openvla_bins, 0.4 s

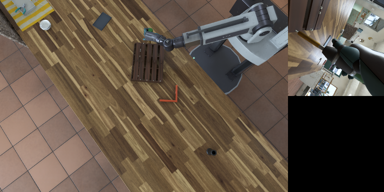R 33 -491 1392, -14 -88 46, -98 20 9, 0, tips 64 97 78, 21 43 87, 5 34 82, -11 34 77, -28 41 73. Base. Camera 1434, -2 -21 -98

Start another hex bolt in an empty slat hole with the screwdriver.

128 129 131 128 128 128 0 128 128 128 128 128 128 128 128 128 128 128 128 128 128 128 128 128 128
